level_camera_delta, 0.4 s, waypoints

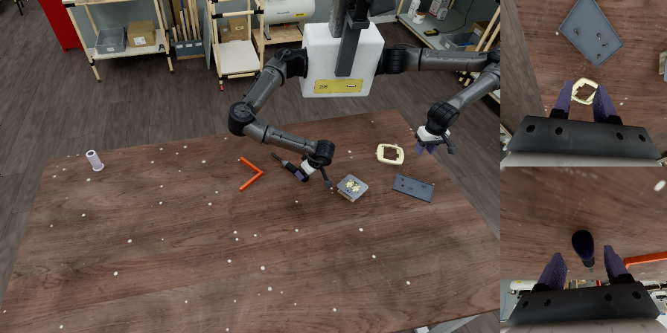R 205 1005 851, -25 93 29, -76 0 -65, 62. L 652 901 866, 0 100 0, -99 0 -10, 35. Base. Camera 1824, -2 75 66, 100 2 0

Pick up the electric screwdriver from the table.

R490535510500501500500 L500499500 B500500500
